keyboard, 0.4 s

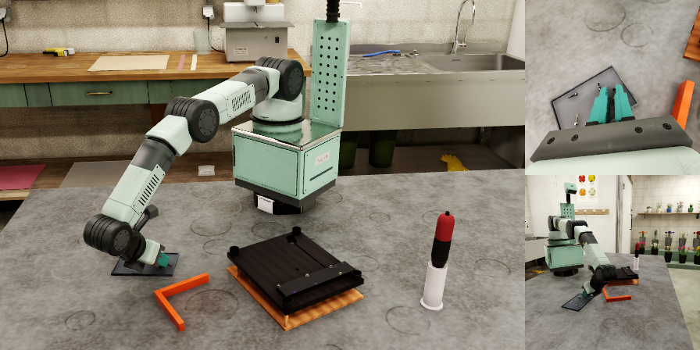R -249 685 1042, 30 70 65, 91 0 -41, 14. Camera 712, 0 40 92, 100 0 0

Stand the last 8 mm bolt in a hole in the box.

> f6 w1
